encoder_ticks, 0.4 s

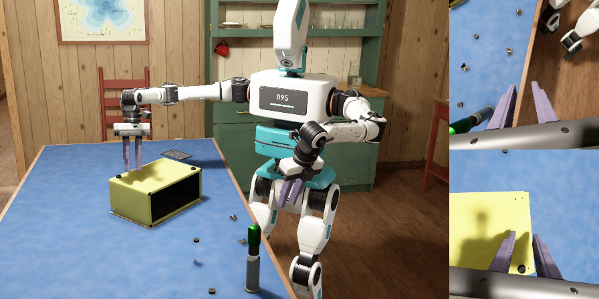R joints 82 58 -72 74 89 -84 122, 582 -393 208, 23 17 -96, 94 -30 17, 34. L joints 89 31 -79 53 104 -100 85, 564 215 219, -17 -32 -93, -87 49 -1, 31. Torso joints 362. Base. Camera 1767 703 829, -81 -48 -33, -51 86 1
2981,2705,1231,2886,3057,1090,3432,34,3057,2406,1146,2655,3237,911,3014,31,362,0,0,2048

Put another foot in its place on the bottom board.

2998,2599,1185,3004,2936,1071,3468,34,3056,2406,1136,2654,3242,919,3010,31,367,0,0,2048
